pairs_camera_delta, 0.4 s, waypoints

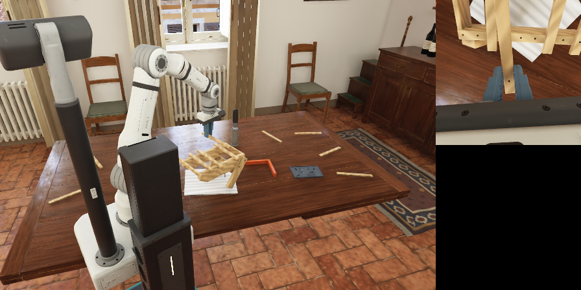R -46 -53 1380, -5 84 55, -68 37 -63, 15. Base. Camera 874, 0 -86 -50

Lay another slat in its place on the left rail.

position x=+18 y=+30 z=-41 rotation rx=+0.0 ry=+6.1 rz=+4.0 grip=-4
